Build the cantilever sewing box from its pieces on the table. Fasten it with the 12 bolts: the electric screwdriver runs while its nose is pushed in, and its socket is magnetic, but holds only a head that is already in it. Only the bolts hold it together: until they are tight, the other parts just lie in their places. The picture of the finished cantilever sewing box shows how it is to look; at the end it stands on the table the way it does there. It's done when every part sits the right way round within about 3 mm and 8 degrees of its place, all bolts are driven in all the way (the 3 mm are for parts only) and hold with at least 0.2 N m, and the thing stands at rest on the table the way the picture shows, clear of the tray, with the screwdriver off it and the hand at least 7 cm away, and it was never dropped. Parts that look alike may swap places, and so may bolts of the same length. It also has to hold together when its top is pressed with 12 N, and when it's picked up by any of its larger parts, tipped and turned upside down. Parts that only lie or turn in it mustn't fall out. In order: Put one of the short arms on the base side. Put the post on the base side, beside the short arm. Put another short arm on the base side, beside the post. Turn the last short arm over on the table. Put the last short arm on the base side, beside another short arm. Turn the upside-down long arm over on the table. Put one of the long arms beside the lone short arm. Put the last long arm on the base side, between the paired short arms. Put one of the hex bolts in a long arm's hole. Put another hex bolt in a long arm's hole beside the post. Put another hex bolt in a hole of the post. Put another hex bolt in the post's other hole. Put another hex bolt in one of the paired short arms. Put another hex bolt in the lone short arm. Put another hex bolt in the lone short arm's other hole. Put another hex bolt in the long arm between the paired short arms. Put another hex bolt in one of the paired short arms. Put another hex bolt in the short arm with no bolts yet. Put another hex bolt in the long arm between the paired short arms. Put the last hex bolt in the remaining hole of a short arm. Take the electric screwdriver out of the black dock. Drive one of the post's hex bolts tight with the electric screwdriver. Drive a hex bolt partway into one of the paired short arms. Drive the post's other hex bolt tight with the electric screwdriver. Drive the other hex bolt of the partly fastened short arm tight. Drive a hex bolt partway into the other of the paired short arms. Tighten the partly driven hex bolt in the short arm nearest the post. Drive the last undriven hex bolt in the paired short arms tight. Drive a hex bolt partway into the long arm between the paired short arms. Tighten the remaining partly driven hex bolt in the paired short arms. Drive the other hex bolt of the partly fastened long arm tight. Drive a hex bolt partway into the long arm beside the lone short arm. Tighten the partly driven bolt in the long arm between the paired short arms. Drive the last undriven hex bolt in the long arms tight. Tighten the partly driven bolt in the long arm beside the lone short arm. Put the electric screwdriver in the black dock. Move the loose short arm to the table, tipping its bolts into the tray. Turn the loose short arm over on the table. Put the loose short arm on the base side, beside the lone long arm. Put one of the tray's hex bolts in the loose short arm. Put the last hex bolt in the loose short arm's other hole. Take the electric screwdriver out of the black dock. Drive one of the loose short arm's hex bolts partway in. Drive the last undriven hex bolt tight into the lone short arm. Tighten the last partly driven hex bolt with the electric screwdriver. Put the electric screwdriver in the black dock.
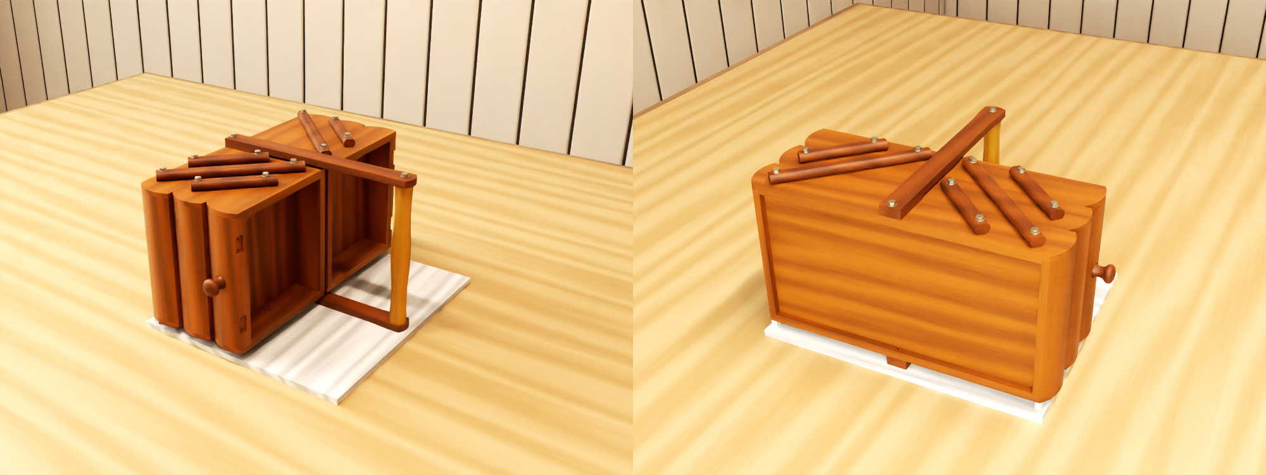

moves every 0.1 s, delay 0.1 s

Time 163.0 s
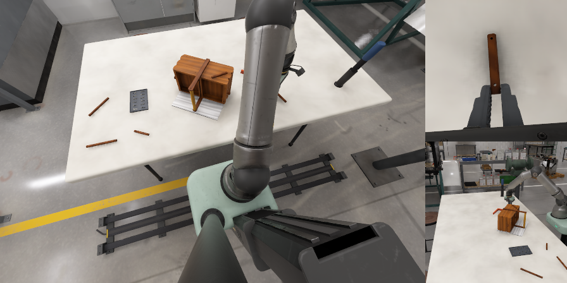C566 R587652393513599491440500420012e534541341

R498504501507500509500
R498505500507500509500
R500507500505500506500
R500509501502500503516
